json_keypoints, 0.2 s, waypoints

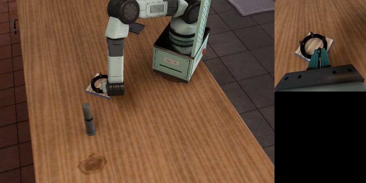R 242 311 821, 49 -55 -68, -75 -66 -1, 11. Camera -339 1163 1928, 30 -59 -75, -89 -45 0
{"arm": {"points": [183.2, 376.9, 901.8, 253.6, 321.2, 820.7, 230.7, 300.9, 820.5]}}

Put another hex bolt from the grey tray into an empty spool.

{"arm": {"points": [182.8, 376.1, 895.9, 249.4, 317.8, 814.2, 234.4, 304.2, 814.1]}}
